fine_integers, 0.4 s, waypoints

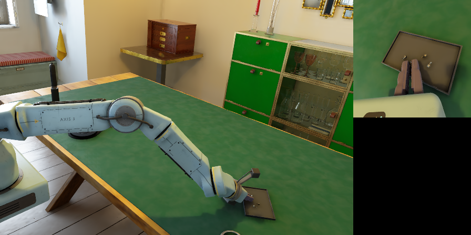R 659 -554 18, 77 -31 -56, -38 -93 0, 6. Base. Camera -90 -844 640, 69 59 -42, 68 -73 8
65947,-55413,1785,25760,-5076,13699,589,0,0,0

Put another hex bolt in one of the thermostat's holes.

66125,-55290,4785,27578,-5432,10713,28,-1,-5,0
